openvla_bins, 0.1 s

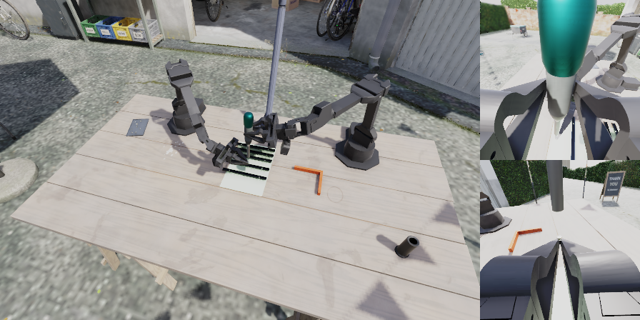R 25 11 1022, 86 49 -12, -46 66 -59, 2. L 28 -100 896, -95 7 32, 17 -72 67, 29. Camera 1683, -3 -68 -73

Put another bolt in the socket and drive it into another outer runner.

128 127 126 128 128 128 0 128 128 128 128 128 128 73
